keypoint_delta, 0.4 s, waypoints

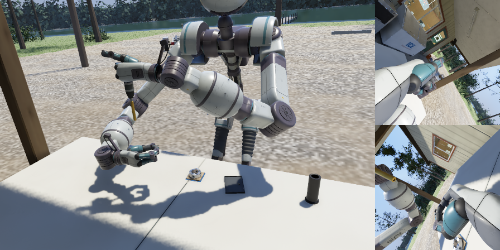R -155 497 940, 94 -14 31, 32 0 -95, 0, tips 24 50 133, 28 66 135, 9 55 87. L -267 164 1001, -49 -1 87, 87 -8 49, 0, tips 84 -118 98, 32 -44 78, 7 -44 74. Base. Camera 675, -3 39 92, 100 8 0

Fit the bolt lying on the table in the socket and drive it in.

R500500500t500501500i500499500m500500499 L500499500500501500500501500t499499500i501495495m500495495 B500500500
